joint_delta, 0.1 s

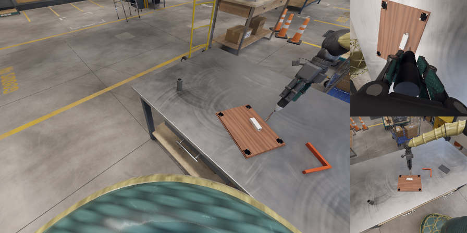R joints 141 45 20 95 -40 -69 -17, 717 -417 216, -17 20 -97, 48 -84 -26, 34. Torso joints 578. Camera 126 13 662, 63 12 -77, 19 -98 0

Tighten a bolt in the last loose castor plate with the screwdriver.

R473440523482488532539466
